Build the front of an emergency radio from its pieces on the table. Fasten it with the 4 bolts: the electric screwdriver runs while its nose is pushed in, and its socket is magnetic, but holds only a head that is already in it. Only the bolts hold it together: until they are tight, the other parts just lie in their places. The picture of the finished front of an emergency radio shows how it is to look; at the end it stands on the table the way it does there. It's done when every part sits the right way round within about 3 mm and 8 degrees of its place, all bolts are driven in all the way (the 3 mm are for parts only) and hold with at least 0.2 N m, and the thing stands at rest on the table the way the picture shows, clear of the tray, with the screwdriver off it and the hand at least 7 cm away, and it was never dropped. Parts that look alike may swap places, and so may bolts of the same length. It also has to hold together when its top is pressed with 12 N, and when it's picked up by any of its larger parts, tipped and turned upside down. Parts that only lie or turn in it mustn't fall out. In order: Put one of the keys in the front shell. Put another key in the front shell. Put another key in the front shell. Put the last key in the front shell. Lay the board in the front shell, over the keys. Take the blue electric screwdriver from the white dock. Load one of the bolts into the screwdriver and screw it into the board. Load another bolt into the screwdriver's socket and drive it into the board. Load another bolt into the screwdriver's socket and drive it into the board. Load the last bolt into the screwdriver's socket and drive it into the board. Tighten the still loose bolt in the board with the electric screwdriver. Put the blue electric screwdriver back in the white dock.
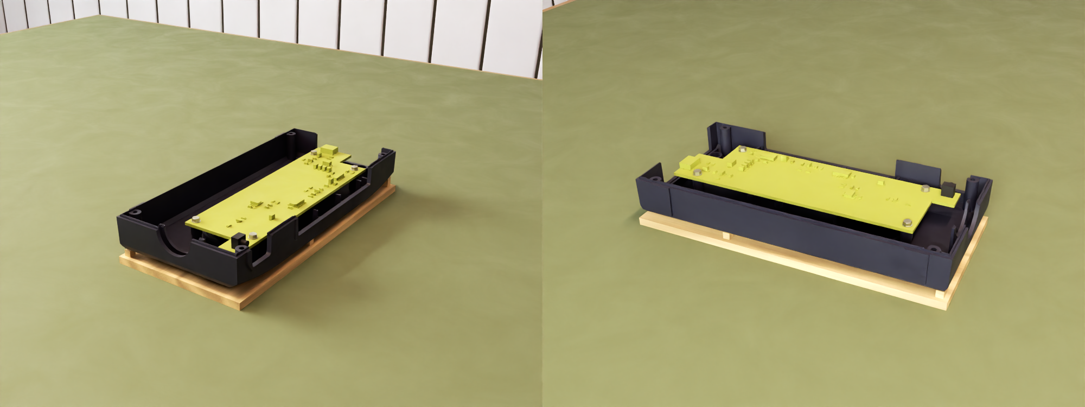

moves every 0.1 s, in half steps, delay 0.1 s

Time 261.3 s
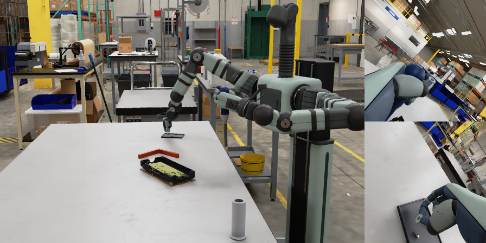C513 R477646816497600508466491594000t515533590i516543592m505538553r491537547e520542774 L532562627473483595594517530000t530448587i516470566m505471564r493476560e640577586

hold
hold
hold
hold
Li500494477
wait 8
Lt497488492
hold
hold
L499496503
L495494503500498500500
R503496501 L493494504500496500500i501494477
R503494501 L493494504t498489493
R502490499 L487492504500496500500
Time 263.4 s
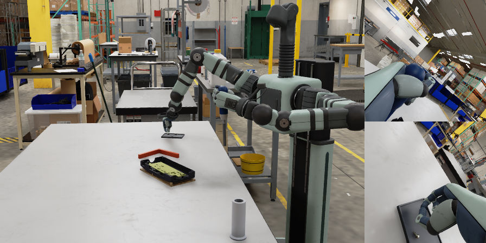C513 R477646816497600508466491594000t515533590i516543592m505538553r491537547e520542774 L531562627472483594594517531000t530448587i517470566m505471564r493476560e639577586

R501486497500498500500 L478488506502494499500
R502482490500494500500 L472486507504492500500
R505480482500490500500 L471486505503490501500t498489493
R506480471500484500500 L470488506503490501500i500493477
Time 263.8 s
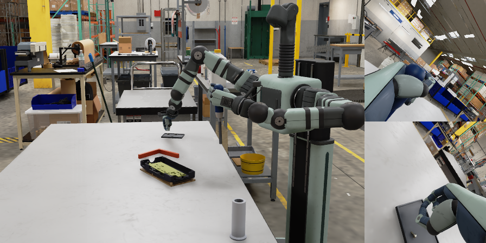C513 R477643815497600508465491593000t515533590i516543592m505538553r491537547e522539773 L526560628468481593592516535000t530448587i517470566m505471564r493476560e635576585

R504478458500476500500 L466488508504488500500
R504480449500472500500 L461488508504488500500
R506480444500470500500 L458486509504488500500
R505482442500468500500 L456488510504488500500
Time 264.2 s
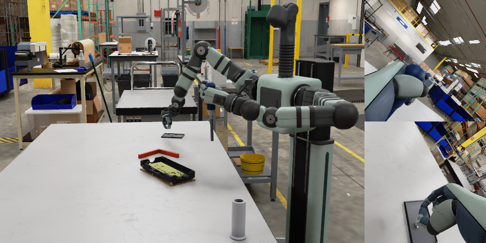C513 R478639806495600508450491586000t515533590i516543592m505538553r491537547e525534770 L518558629461478589589516543000t530448587i517470566m505471564r493476560e628575585

R504482440498466501500 L454488511504486500500
R506482439498468501500 L455490509504486500500
R506480439500468500500 L457490508504486500500m500493477
R507480441500468500500 L457492508504488500500
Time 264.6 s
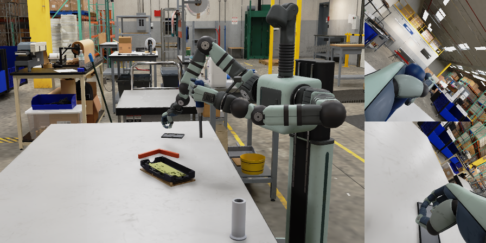C513 R478635793493600506431491572000t515533590i516543592m505538553r492537547e529528767 L507555631453474584585514551000t530448587i517470566m505471564r493476560e618574586

R508482443500468500500 L457494508505488502500
R507484441497468499500 L455494509505486502500
R505482442497468499500 L455494509504486500500t499489493i500493477
R506482444500468500500 L457496508504488500500
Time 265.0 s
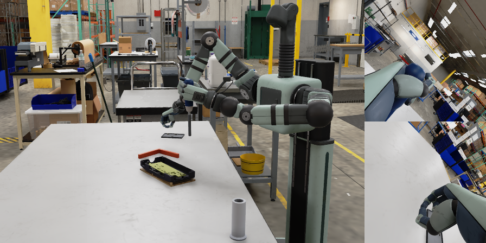C513 R479632780492600505416491553000t515533590i516543592m505538553r491537547e534523765 L497555632446470578579512560000t530448587i517470566m504472564r493476560e609574588

R508484443500468500500 L459498507504488503500
R507486441500468500500 L457498508504486503500e452514519
R505488442500468500500 L457498508505486502500r499488477
R505486442500468500500 L458500509504488500500m501493477
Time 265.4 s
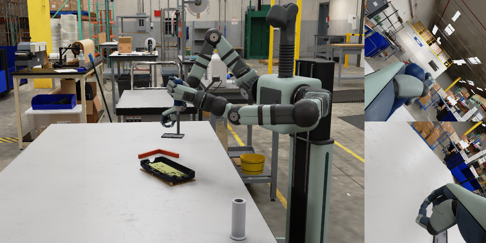C513 R480629768492600503405491531000t515533590i516543592m505538553r491537547e537520764 L487554633439467572573511567000t531448587i516470566m504472564r493476560e599576592

R504484440498468501500 L459502511504488500500
R507484441498468501500 L461502510505488502500
R507484441500468500500 L461504510504488503500
R505484442500468500500 L465506510503488501500t498489494
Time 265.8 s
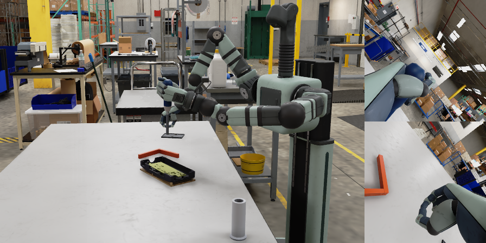C513 R481626754491600500401491508000t515533590i516543592m505538553r491537547e540518764 L477555635433463565567509574000t531448587i516470566m505472564r493476560e589578597

R505484442500468500500 L474512506503490501500
R505484442498468501500 L480514505503494501500
R505486442498468501500 L482512504503494501500t497489493
R508488443500468500500 L487512504
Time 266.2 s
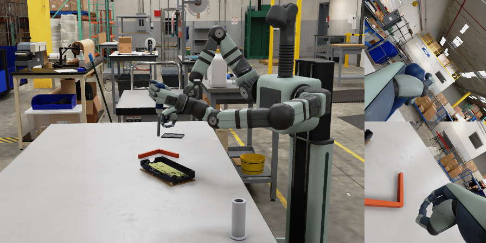C513 R481623742491600499402491484000t515533590i516543592m505538553r491537547e542516764 L470558636430461559562508578000t531448588i516470566m505472564r493476560e582580602

R508488443500468500500 L495514503500498500500
R507488441500468500500 L500512500500498500500
R506490439503468501500t502509495 L501512502
R506490439504468503500 L500510504
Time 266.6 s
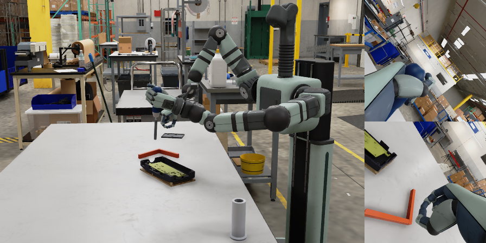C513 R482620729492600497408491461000t515533590i516543592m505538553r491537547e542516764 L468561636428460557560508580000t530448588i516470566m505472564r493476560e580582604

R504488440504468503500 L501508502
R505488442506468504500 L503504501m500493477
R508488443507470505500 L504502500t498489492
R509488445508472507500 L504500500
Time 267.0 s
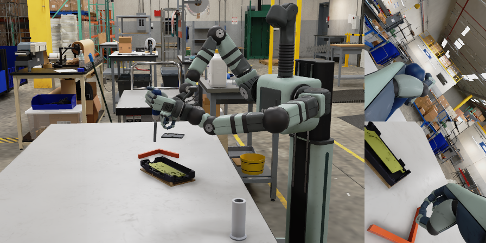C513 R483618716490600498421491440000t515533590i516543592m505538553r491537547e541517759 L467563637428460557560508580000t530448588i516470566m505472564r493476560e579583605

R506490448510474511500
R506492453511476514500
R507490454513476518500
R508490454515476517500 Lt498490494
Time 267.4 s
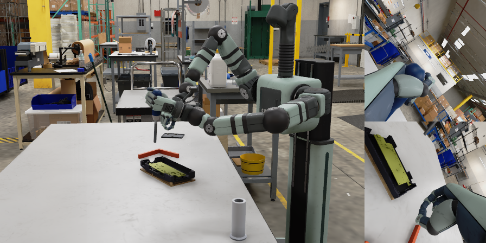C513 R483617705483598503435491425000t515533590i516543592m505538553r491537547e541516751 L467564636428460557560508580000t530447586i516470566m504472563r493476560e579583605

R509492455515478517500
R508492456514478520500
R508490456512478521500
R507490459511478519500
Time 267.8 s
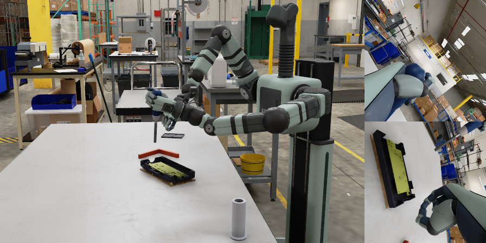C513 R484615695468594510450493414000t515533590i516543592m505538553r491537547e544516741 L468564636428460557560508580000t530448587i516470566m504472563r493476560e579583605

R508492456510478520500
R508492456509478522500 Lr500488477
R507492459509478522500
R507494459509478522500
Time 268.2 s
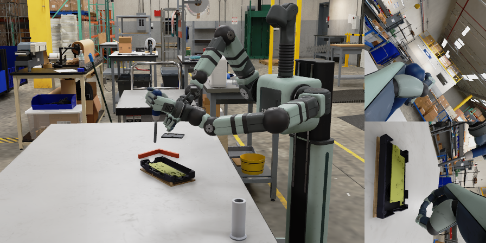C513 R484613685453587511466493406000t515533590i516543592m505538553r491537547e547516733 L468564636428460557560508580000t530448587i516470566m504472563r493476560e579583605

R508494458506476522500
R507494459506476522500 Lr499488477
R505494460504478522500
R505496460502478523500
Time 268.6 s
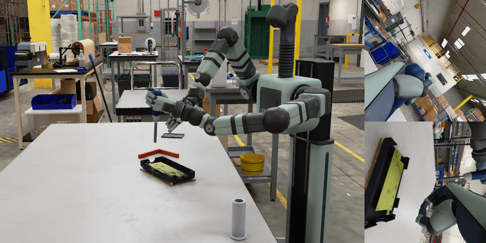C513 R485611676438578506484495401000t515533590i516543592m505538553r491537547e549518727 L468564636428460557560508580000t530448587i516470566m504472563r493476560e579583605

R507496459502478523500
R507496459501476524500e481516489
R507496459500476522500e468518502
R503496461500478522500
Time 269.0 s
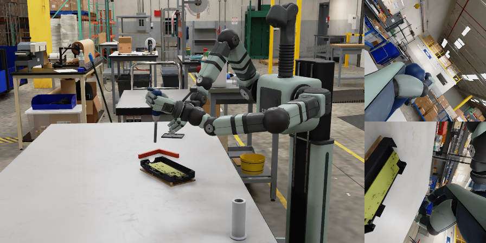C513 R486610666425566496502496400000t515533590i516543592m505538553r491537547e549520722 L468563636428460557560508580000t530448587i516470566m504472563r493476560e579583605

R504496462500478522500
R506498462498476523500
R506498462496476524500
R504498462494476523500e467530492
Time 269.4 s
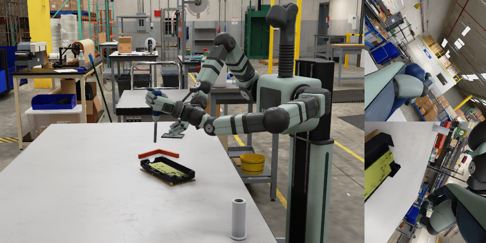C513 R486610656417552482519497402000t515533590i516543592m505538553r491537547e545524720 L468564636428460557560508580000t530448587i516470566m504472563r493476560e579583605

R504500462493476521500e454534502
R503500465493478521500
R504498467494480521500e474534488
R507498468495482518500
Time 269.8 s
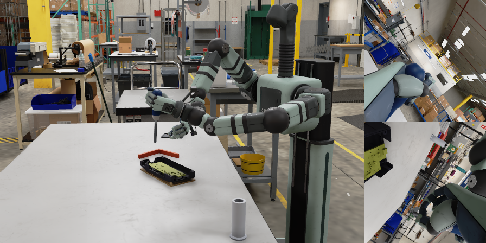C513 R486609647414537466536498407000t515533590i516543592m505538553r492537547e539530718 L467564636428460557560508580000t530448587i516470566m504472563r493476560e579583605

R505496473495484513500
R503498483496488511500
R502498490497492508500e482520500 Lm501492477
R504498494498494505500
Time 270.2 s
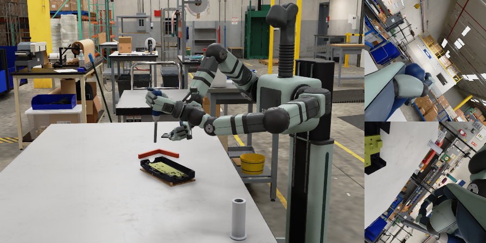C513 R487609641415526455547500412000t515533590i516543592m505538553r491537547e536535716 L468564636428460557560508580000t530448587i516470566m504472563r493476560e579583605

Ri502490492e483510511
R503498501
hold
Ri502490493
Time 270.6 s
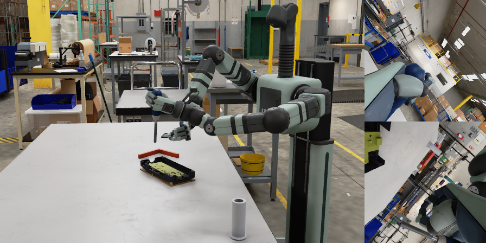C513 R487609640415524453549501413000t515533590i516543591m505538553r491537547e533537717 L468564636428460557560508580000t530448587i516470566m505472563r493476560e579583605

hold
Lt499490494
R501498502
hold
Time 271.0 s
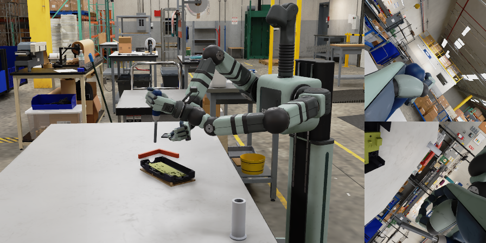C513 R487609640415524453549501413000t515533590i516543592m505538553r491537547e533537717 L468564636428460557560508580000t530448587i516470566m505472563r493476560e579583605

hold
hold
hold
hold
Li501494477r498488477
Lt498489493m500492477
hold
Lr499488477
hold
hold
hold
Lt497489493
Li500493477
hold
hold
Rt501509495
hold
Lr500488477
hold
hold
hold
hold
hold
hold
hold
hold
Lr499488477
hold
hold
hold
hold
hold
hold
hold
Li500493477
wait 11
Lt498489493
hold
hold
hold
R501500502
R503506501
R503512501
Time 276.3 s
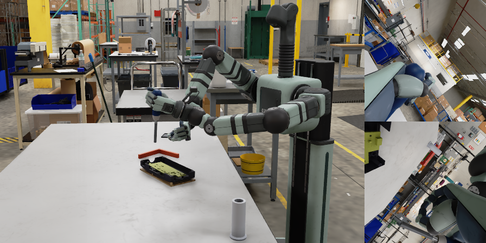C513 R487609640415524453549500413000t515533590i516543592m505538553r491537547e533537717 L468564636428460557560508580000t530448587i516470566m505472563r493476560e579583605

R501520502
R499526503500498500500
R494526501500494500500
R484520499500492500500
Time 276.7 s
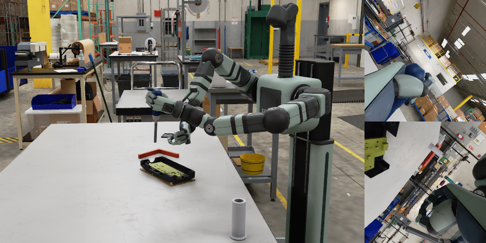C513 R487613639416524452549501413000t515533590i516543592m505538553r491537547e532540716 L468564636428460557560508580000t530448587i516470566m505472563r493476560e579583605

R473514495500488500500
R466508494500482500500
R461502492498480501500
R459498493498480501500
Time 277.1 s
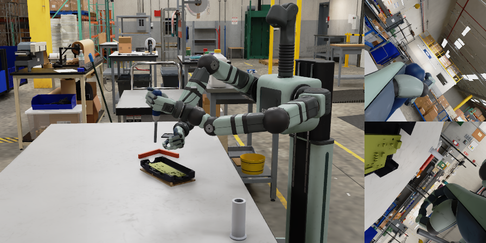C513 R481617638421525445557501418000t515533590i516543592m505538553r491537547e527547716 L468564636428460557560508580000t530448587i516470566m505472563r493476560e579583605

R462498494500480500500 Lr498488477
R466496494500480500500
R473494495500484500500
R481494498500490500500
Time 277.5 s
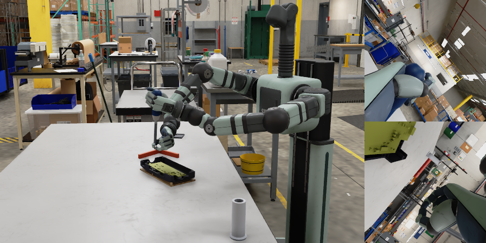C513 R473617635430524433569501428000t515533590i516543591m505538553r491537547e522556718 L468564636428460557560508580000t530448587i516470566m505472563r492477560e579583605

R491494500 Lr499488477
R498494501
R501494502
hold
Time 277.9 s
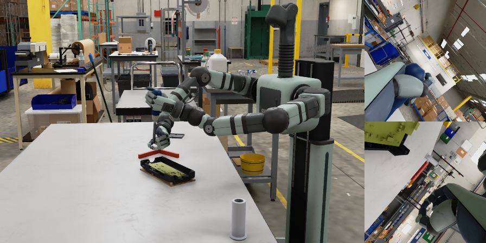C513 R470616635433524430572501431000t515533590i516543591m505538553r491537547e520559719 L467563636429459557559508580000t530448587i516470566m504472563r492476560e579583605

R500496500 Lr500488477
hold
hold
hold
Lm501492477
